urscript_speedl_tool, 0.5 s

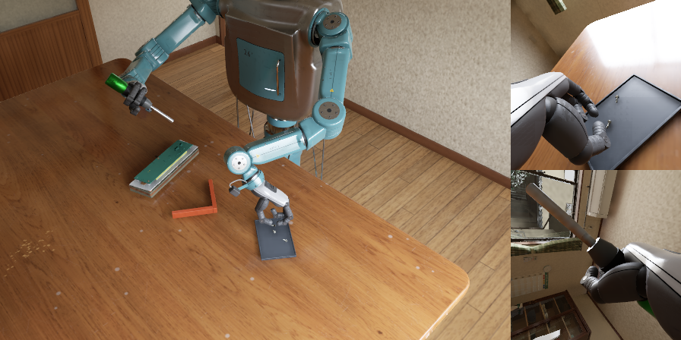R -355 734 1119, -20 19 -96, 59 -76 -27, 0, tips 35 64 103, 20 38 67, 6 37 67. L 43 1024 972, -1 97 -25, -100 0 5, 3, tips 17 -34 107, 18 -60 108, 7 -43 74. Base. Camera 1044, -1 64 77, 100 1 0

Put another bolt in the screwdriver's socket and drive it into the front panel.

speedl(in_tool([0.000, 0.000, 0.000, 0.00, 0.00, 0.00]), a=5) # right
rq_move(255) # right
set_thumb([0.000, 0.000, 0.000]) # right
set_index([0.000, 0.000, 0.000]) # right
set_middle([0.000, 0.000, 0.000]) # right
speedl(in_tool([0.003, 0.005, 0.029, 0.12, -0.01, -0.45]), a=5) # left
rq_move(250) # left
set_thumb([0.000, 0.000, 0.000]) # left
set_index([0.000, 0.000, 0.000]) # left
set_middle([0.000, 0.000, 0.000]) # left
set_base([0.000, 0.000, 0.000])
